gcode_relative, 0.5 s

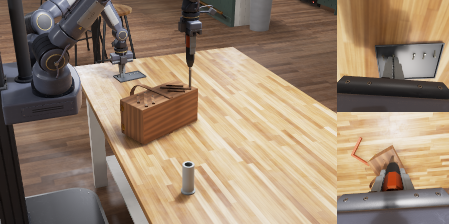R 592 -212 1081, 0 -1 -100, 0 -100 1, 32. L 458 380 775, 0 0 -100, 100 6 0, 2. Base. Camera -83 -1859 1673, 30 85 -44, 94 -34 -1

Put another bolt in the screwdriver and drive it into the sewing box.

T1 G91 G1 X-1.8 Y-0.6 Z-4.6 A0.2 B-0.2 C0.0 S0.7
T2 G91 G1 X-1.0 Y-12.5 Z26.3 A-5.0 B-1.4 C12.8 S0.4
